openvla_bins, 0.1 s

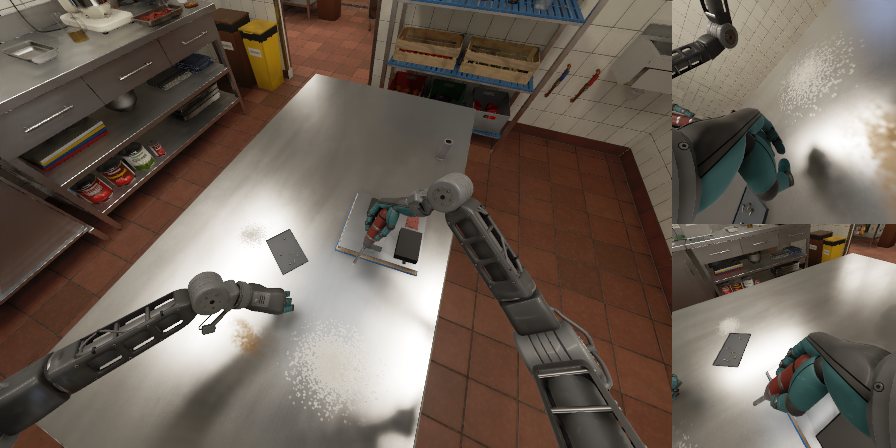R 107 20 626, -42 78 46, -37 -61 70, 27, tips 16 24 124, 24 65 126, 7 66 126, -10 43 55. L -164 232 661, 7 27 96, -98 -14 12, 2, tips 17 -34 107, 19 -59 108, 6 -43 74, -10 -40 66. Base. Head 1 58. Camera 1477, 0 -52 -85

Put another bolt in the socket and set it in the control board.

142 119 127 137 138 125 31 128 128 128 128 128 128 128 128 128 128 128 128 128 125 130 126 121 116 5 128 128 128 128 128 128 128 128 128 128 128 128 128 128 128 128 128
